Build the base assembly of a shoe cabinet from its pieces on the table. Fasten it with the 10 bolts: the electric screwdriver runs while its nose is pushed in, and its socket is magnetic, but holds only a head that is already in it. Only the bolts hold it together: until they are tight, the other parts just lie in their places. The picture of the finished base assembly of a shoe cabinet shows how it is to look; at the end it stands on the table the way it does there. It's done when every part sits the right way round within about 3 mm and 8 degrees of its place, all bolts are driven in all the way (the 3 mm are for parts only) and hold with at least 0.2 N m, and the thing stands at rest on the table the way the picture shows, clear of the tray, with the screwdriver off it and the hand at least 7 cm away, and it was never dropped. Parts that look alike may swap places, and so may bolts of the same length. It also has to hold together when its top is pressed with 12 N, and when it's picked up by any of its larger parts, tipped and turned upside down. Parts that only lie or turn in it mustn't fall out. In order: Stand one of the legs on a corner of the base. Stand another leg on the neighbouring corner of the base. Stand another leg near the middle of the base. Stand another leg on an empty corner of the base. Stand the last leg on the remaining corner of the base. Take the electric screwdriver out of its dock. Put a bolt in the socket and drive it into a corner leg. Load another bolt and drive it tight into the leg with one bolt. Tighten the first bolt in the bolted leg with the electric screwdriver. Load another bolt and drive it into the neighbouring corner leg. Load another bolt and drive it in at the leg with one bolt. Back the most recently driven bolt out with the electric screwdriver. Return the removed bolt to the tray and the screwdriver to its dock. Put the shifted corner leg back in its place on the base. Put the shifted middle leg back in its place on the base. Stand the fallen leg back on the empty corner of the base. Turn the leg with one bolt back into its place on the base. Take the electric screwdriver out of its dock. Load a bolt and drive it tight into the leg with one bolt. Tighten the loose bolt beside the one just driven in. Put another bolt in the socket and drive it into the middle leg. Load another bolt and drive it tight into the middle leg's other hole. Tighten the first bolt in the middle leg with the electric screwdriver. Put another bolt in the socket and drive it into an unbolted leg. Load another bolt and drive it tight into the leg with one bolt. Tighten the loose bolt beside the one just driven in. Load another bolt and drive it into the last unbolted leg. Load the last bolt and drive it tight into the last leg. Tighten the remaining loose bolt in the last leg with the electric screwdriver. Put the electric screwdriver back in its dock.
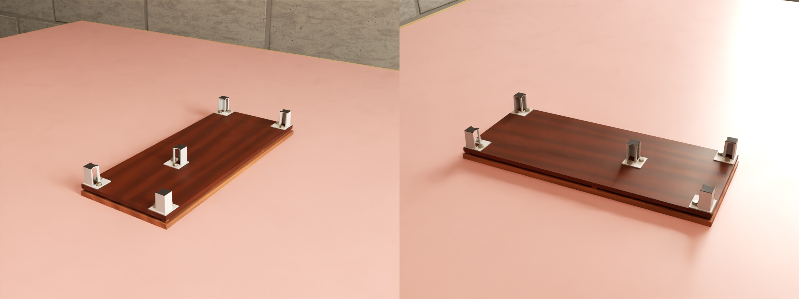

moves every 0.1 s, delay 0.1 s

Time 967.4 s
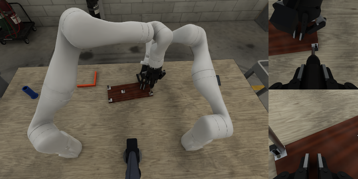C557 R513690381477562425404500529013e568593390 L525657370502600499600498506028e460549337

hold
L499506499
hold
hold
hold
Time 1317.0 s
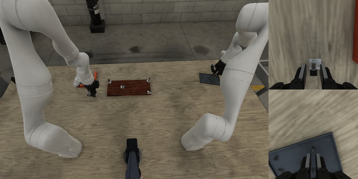C557 R650690408499600500588501452008e606559366 L429691370501600502500498600025e429539339

hold
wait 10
L500503501
L501506501499500500475
L501506500
hold
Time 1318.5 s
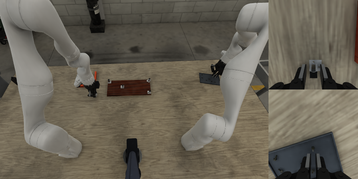C557 R650690408499600500588501452008e606559366 L430693370500600501500499600025e429540340

hold
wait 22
L500499500
L500496500
L500492501
L500486501
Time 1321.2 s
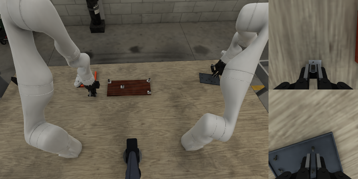C557 R650690408499600500588501452008e606559366 L430692370500600501500499600012e429540340

L501480500500502500500
L503478500500507500500
L507480500500514500500
L513486501500523500500
L517492501500531500500
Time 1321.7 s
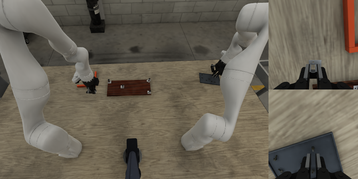C557 R650690408499600500588501452008e606559366 L431683370501600501511499599012e428534331

L520497501500538501500
L522500501500542500500
L524501501500543500500
L523500501500543500500
L523501500500542500500
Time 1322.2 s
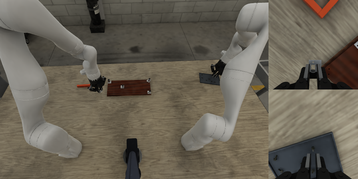C557 R650690408499600500588501452008e606559366 L442681371501600500573499569012e427534332

L521503501500538499500
L517505500500531499500e496506512
L512506500500523499500
L507506500500514500500
L503506500500507500500
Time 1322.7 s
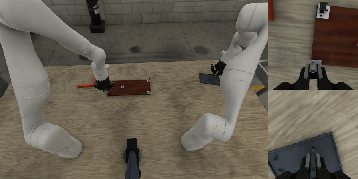C557 R650690408499600500588501452008e606559366 L452682371501600500599499512012e426537336

hold
hold
hold
hold
hold
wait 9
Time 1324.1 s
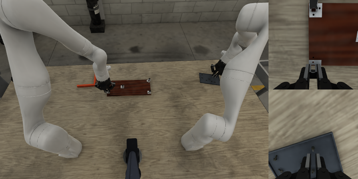C557 R650690408499600500588501452008e606559366 L453684371501600500600499506012e427538338

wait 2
L501501500
L501503500
L500507500
L500510500
L500510500
L500507500
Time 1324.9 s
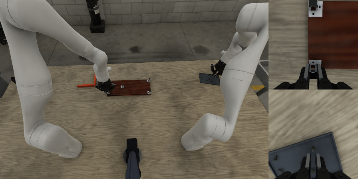C557 R650690408499600500588501452008e606559366 L453687371501600499600499506012e428539340

L499504500
hold
hold
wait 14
L501501500
hold
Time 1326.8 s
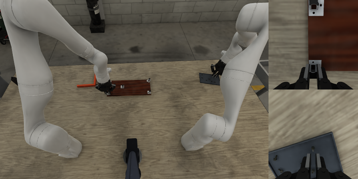C557 R650690408499600500588501452008e606559366 L453689371501600500600499506012e429540341

L500502500
hold
hold
L500500500
L500500500500500500514
L500500500500500500512
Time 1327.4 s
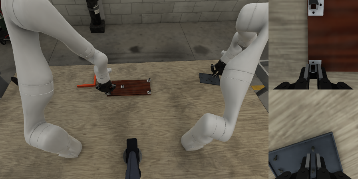C557 R650690408499600500588501452008e606559366 L453689371501600500600499506012e429541341

hold
hold
hold
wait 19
L500500500500500500476
hold
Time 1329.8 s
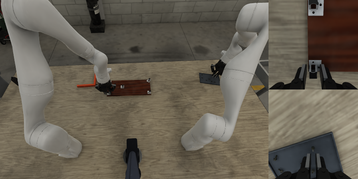C557 R650690408499600500588501452008e606559366 L453689371501600500600499506024e429541341

hold
hold
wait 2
L500499499
hold
hold
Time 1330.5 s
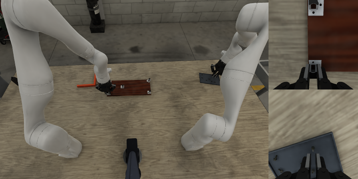C557 R650690408499600500588501452008e606559366 L453689371501600499600499506012e429540341

hold
L500501500500500500514
L500501500500500500512
hold
hold
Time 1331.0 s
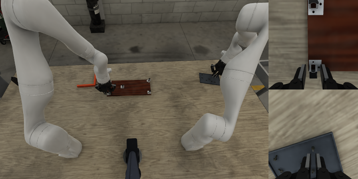C557 R650690408499600500588501452008e606559366 L453689371501600500600499506026e429540341

hold
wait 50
L500499500
R500497500 L500496500
R499494500 L501492500
R496489500500498500500 L500487500
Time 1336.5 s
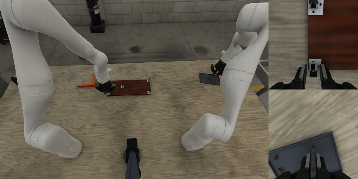C557 R650689408499600500588501452008e606558366 L453687370501600500600499506024e428540340

R489487499500496500518 L498482500500500500526
R478486499500493500500 L490478500
R468488498500489500500 L481477500
R458491497500485500500 L469478500500498500500
R452493496500483500500 L460480500
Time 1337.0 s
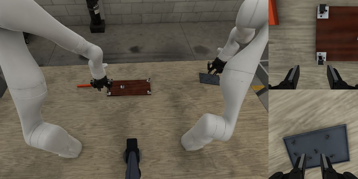C557 R637682407499600500594501467026e598551361 L445676370501600500600499507050e420533331

R447494496500482500500 L454481500499497500500
R448494495500482500500 L453481500499497500500
R448495494500482500500 L451481500500497500500
R447497494499481500500 L450481499
R448497494499481500500 L450481499499498500500
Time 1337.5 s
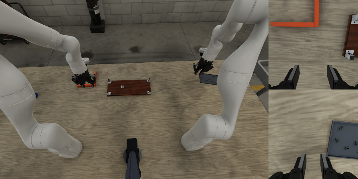C557 R611680404499600499600501497026e588544355 L422667370502600500599498511050e409529321

R448496495500481500500 L451480499499497500500
R447496495500482500500 L451481500500497501500
R444496496500482500500 L451482500500497501500
R445496496500482500500 L451483500500497500500
R446495496500481500500 L450482500499497500500
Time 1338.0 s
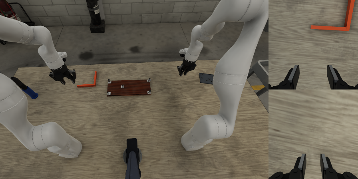C557 R579678402500600499594501534026e573539350 L393656370502600500599498516050e400526310

R448494495500481500500e476497492 L450482500
R448494495500482500500 L450482499500497500500
R449495496500482500500 L450482499500497500500
R449496497500482500500 L450481500500497501500
R447497496500481500500 L450481500499497500500
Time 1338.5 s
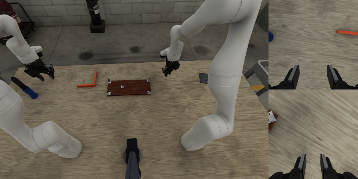C557 R554675400500600499579500561026e564538346 L369647370502600500598498520050e396526308

R448497495500482500500 L450481500499497500500
R453496495499484500500 L450481500500498500500
R460497497500486500500 L452481500500498500500e480506504
R471498498500490501500 L452482499500497500500
R480499498500493501500 L453482501500497500500
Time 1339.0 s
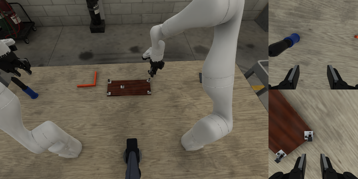C557 R530673398501600499557500582026e554539346 L343636370502600500597498525050e387528310

R492499500 L456485500
L463489500499498500500
R501500500 L474492500
L483495499
L492498500
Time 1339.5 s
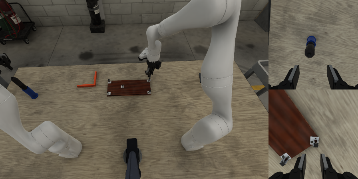C557 R526673398500600499554501584026e553540346 L324629370502600500596498528050e377532314

L497500500
hold
hold
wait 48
R500502501500500500503
R499508503500501500503
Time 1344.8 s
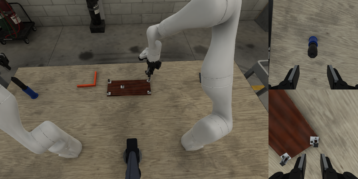C557 R526673398500600499554501584026e553540346 L323629370502600499596499528050e376533315

R499514505500503500503
R500520505500503500503
R500520503500503500495
R500517501
R499509500
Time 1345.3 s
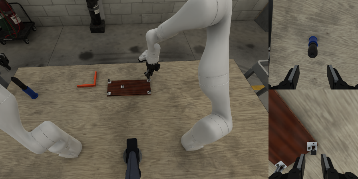C557 R526681400500600499557501582028e550544351 L323629370502600499596499528050e376533315

hold
hold
hold
hold
hold
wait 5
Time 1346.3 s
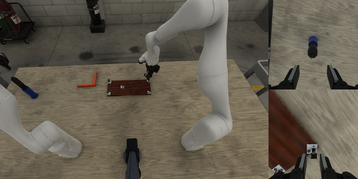C557 R526683400500600499558501582024e550545352 L323629370502600499596499528050e376533315

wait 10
R500501500
R500504500
R500508500
R501511500
R501511500
R501509500
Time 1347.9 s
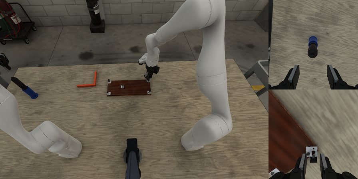C557 R526687400500600499558501582024e549546353 L323629370502600499596499528050e376533315

R499506500
hold
hold
hold
hold
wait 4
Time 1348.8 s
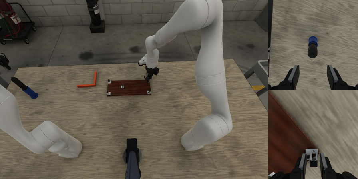C557 R526689400500600499558501582024e548548355 L323629370502600499596499528050e376533315

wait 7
R500500500500500500476
hold
hold
hold
R500500500500498500500
R500500501500490500500
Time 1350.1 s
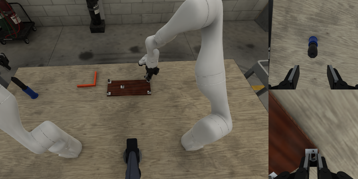C557 R526689400500600499558501582012e548548355 L323629370502600499596499528050e376533315

R499499501500483500500
R498499501500479500500
R498500501500478500500
R497501500500478500500
R498500500500478500500
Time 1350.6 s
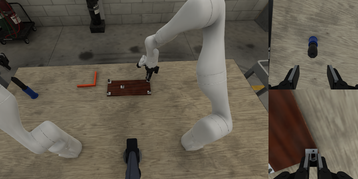C557 R525688400501600499531501595012e551548356 L323629370502600499596499528050e376533315

R498500501500478500500
R498500501500480500500
R498500500500487500500
R499500500
hold
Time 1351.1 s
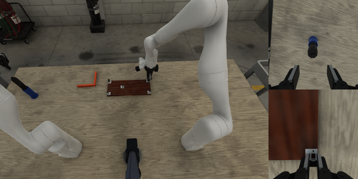C557 R524689400501600499496501600012e554549358 L323629370502600499596499528050e376533315

R500501500500500500514
R500501500500500500512
hold
hold
hold
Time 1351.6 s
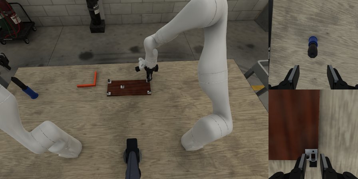C557 R524689400501600499495501600024e554549359 L323629370502600499596499528050e376533315

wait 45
R500498500
R500495500
R501490500
R503486500500501500500
R508483501500504500485
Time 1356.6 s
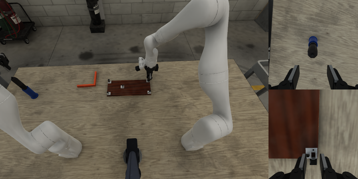C557 R524686400501600500495500600024e556547357 L323629370502600499596499528050e376533315

R517483501500509500500
R529488501499514500500
R539494502499519500500e515491493
R546498504500522500500
R551500503500524500500
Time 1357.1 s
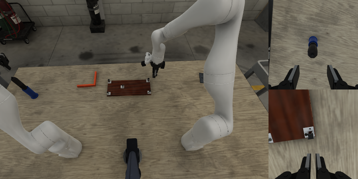C557 R536680401501600499515501599008e561543353 L323629370502600499596499528050e376533315

R553501503500525500500
R552501504500525500500
R551499505500525500500
R552499504500525500500
R552498504500525500500
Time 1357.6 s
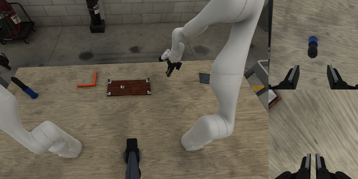C557 R566680403500600499561501579008e574540351 L323629370502600499596499528050e376533315

R552498503500525500500
R553499503500526500500
R554501503500525500500
R554502503500525500500
R554501503500525500500
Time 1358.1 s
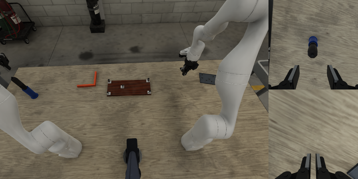C557 R592679404499600499588501547008e583541352 L323629370502600499596499528050e376533315

R554500504500525500500e516507508
R554501503500525500500
R553501503500525499500
R554501503500525499500
R552502503500525500500
